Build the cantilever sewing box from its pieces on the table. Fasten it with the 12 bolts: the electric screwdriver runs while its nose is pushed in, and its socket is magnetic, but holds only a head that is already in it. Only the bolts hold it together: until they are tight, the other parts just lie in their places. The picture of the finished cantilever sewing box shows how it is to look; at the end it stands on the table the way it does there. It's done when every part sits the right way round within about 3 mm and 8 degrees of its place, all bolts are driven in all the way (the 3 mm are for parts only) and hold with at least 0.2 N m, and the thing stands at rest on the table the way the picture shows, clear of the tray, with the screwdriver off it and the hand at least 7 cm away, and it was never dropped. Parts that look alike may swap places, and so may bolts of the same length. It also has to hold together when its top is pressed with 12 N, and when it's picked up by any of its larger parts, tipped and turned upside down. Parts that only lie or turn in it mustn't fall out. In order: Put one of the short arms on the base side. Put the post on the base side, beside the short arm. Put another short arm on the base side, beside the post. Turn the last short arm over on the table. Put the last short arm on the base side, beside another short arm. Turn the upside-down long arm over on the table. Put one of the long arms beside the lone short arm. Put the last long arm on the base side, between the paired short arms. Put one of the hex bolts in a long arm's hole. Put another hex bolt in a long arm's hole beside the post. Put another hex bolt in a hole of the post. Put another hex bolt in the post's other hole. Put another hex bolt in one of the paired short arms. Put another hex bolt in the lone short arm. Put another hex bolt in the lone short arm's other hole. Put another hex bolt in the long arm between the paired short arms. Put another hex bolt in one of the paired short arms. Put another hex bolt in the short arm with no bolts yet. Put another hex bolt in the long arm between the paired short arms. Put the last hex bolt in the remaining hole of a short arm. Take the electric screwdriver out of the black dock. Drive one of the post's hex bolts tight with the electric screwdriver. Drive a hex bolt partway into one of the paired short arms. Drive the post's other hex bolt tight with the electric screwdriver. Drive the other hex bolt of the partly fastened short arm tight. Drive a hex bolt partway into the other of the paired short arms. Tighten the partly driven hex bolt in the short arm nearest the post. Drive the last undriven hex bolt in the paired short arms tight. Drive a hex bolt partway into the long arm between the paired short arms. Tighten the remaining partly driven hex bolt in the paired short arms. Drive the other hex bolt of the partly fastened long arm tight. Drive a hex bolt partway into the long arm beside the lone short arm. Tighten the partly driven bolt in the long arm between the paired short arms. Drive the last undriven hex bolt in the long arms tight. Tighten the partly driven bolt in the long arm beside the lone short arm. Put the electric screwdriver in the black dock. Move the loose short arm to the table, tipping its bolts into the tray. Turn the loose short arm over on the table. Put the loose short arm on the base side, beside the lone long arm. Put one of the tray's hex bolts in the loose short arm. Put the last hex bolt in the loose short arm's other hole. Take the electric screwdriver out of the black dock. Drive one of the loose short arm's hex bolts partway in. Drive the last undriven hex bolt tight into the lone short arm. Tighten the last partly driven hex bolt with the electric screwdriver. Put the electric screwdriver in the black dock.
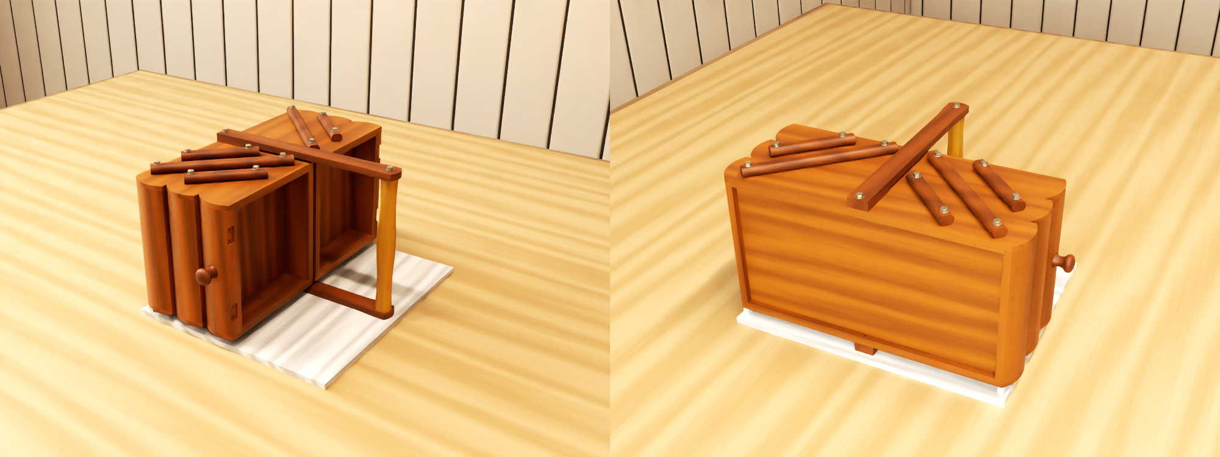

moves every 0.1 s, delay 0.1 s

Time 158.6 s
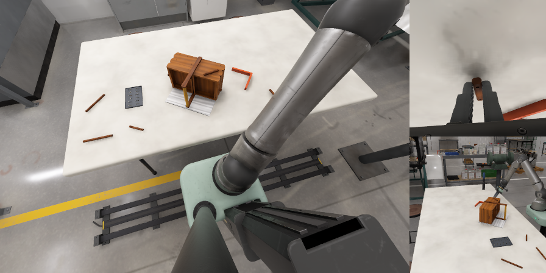C566 R601651383483586548406500466011e560532322

R499489501478494491500
R498489501478493491500
R500490500479492490500
R500490500479491490500
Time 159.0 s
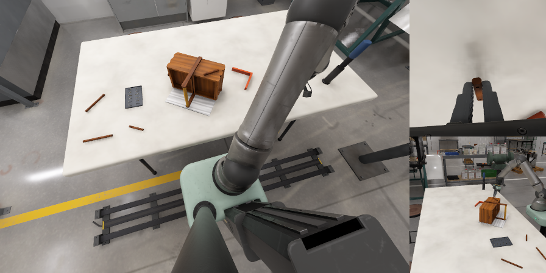C566 R601645384492598517410500457011e547534331

R499491499479490489500
R499492499480490488500
R498493499481489487500e471515521
R499494498481489487500
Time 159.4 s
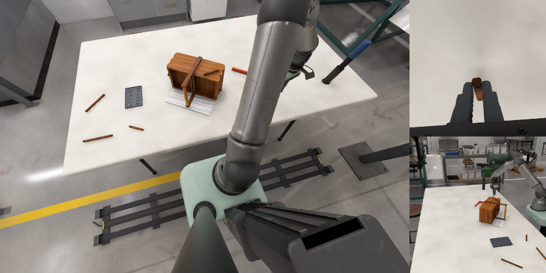C566 R600641383510599487417501444011e535539340

R499495499482490486500
R500497499483490486500
R499497499483490485500
R500498498483491484500
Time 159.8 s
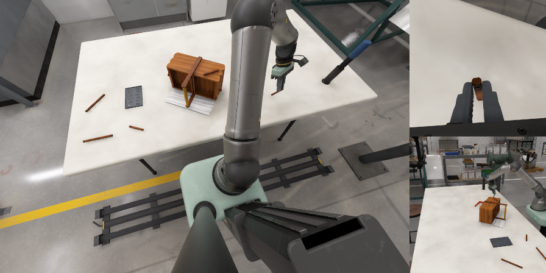C566 R600639383533588465427501432011e523547347

R500499499484491483500
R501500500484492482500e466531516
R500501500485494482500
R500502500486495483500
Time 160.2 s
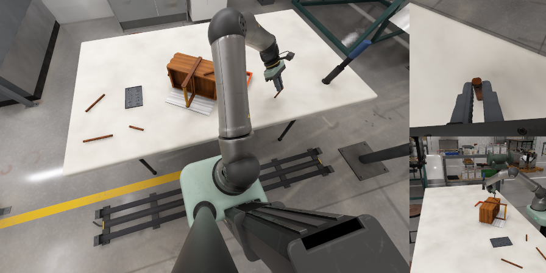C566 R600639383561562451437501422011e510560354

R501502499488496485500
R500503500489498487500
R496505503492499490500
R492508506
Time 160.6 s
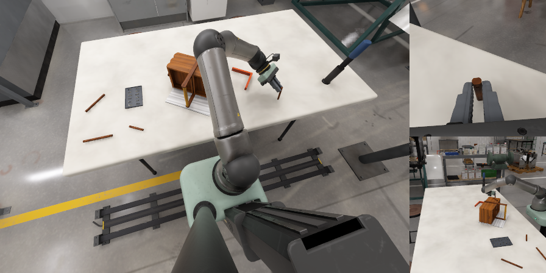C566 R600640383573542446440500420011e502573358

R491507506501500501500
R492505505505500506500
R493505505507500509500
R494505505508500510500
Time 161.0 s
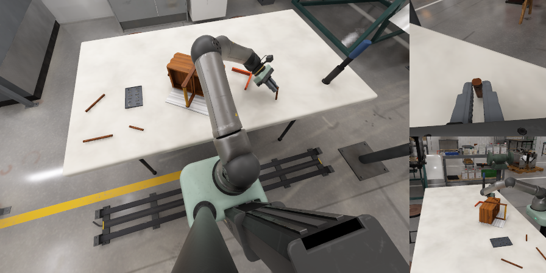C566 R596642385572546447440501420012e503570357

R495505505507500510500e508483494
R495504504507500510500
R495504504507500510500
R495504504508500510500
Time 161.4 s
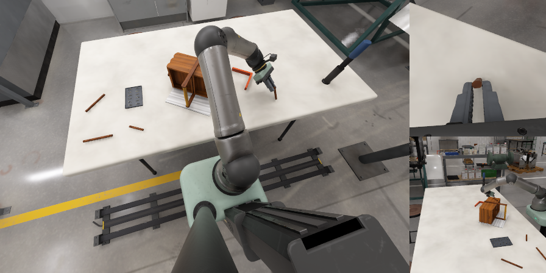C566 R594644387564561453440500420012e506563355

R495504504508500510500
R495503504507500510500
R495504504507500510500
R495504504508500510500
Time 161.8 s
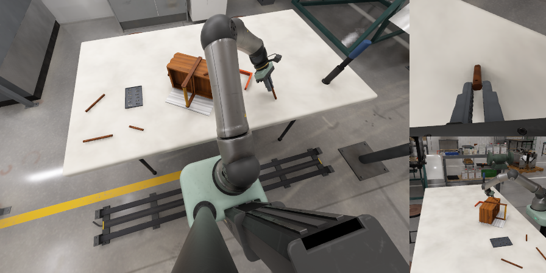C566 R591645389553575460440500420012e512555351

R495505504508500510500
R496504504507500509509
R496504503507500509500
R496505503507500510500
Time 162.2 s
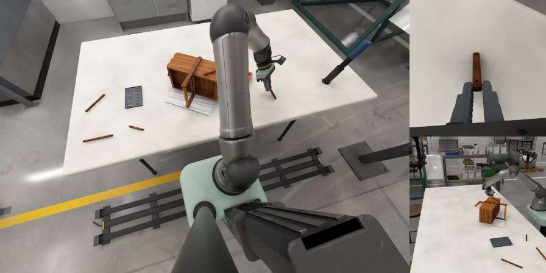C566 R589648391541586470440501420012e518549348

R497505502507500510500
R497504503508500510500
R497504502508500510500
R498504502507500510500
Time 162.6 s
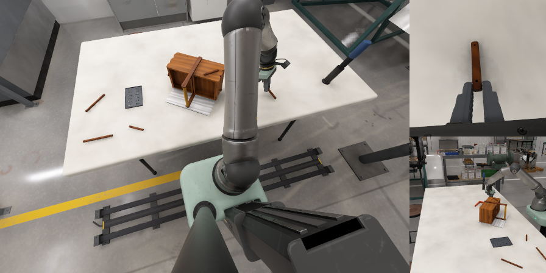C566 R588650392527594481440501420012e526544345

R497504502507500509500
R497505502507500509500
R498505502507500510500
R499505502507500510500e517495494
